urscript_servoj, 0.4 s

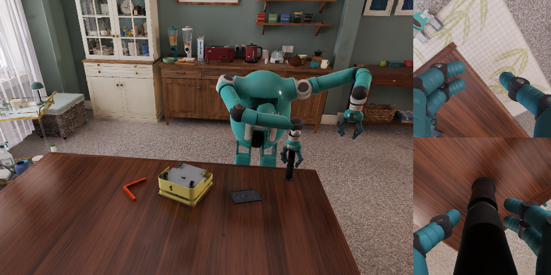R joints 90 7 -76 75 -100 83 38, 384 151 108, -1 4 -100, -68 -74 -3, 50, tips 0 -34 145, 12 33 147, -12 33 147. L joints 44 112 -34 117 -71 82 76, 330 439 271, 1 0 -100, 64 77 0, 39, tips 0 29 145, 12 -28 147, -12 -28 146. Torso joints 481. Base. Camera 1709 -202 922, -89 -8 -46, -9 100 1
servoj([1.5750, 0.1191, -1.3269, 1.3139, -1.7435, 1.4564, 0.6695]) # right
rq_move(154) # right
set_thumb([0.000, -0.034, 0.145]) # right
set_index([0.012, 0.033, 0.147]) # right
set_middle([-0.012, 0.033, 0.147]) # right
servoj([0.7679, 1.9568, -0.5989, 2.0410, -1.2314, 1.4276, 1.3214]) # left
rq_move(175) # left
set_thumb([0.000, 0.029, 0.145]) # left
set_index([0.012, -0.028, 0.147]) # left
set_middle([-0.012, -0.028, 0.146]) # left
set_torso([0.481])
set_base([0.000, 0.000, 0.0000])

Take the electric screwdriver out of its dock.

servoj([1.5713, 0.1171, -1.3335, 1.3141, -1.7488, 1.4527, 0.6724]) # right
rq_move(184) # right
set_thumb([0.000, -0.026, 0.145]) # right
set_index([0.012, 0.025, 0.147]) # right
set_middle([-0.012, 0.025, 0.147]) # right
servoj([0.7698, 1.9612, -0.5978, 2.0404, -1.2278, 1.4262, 1.3188]) # left
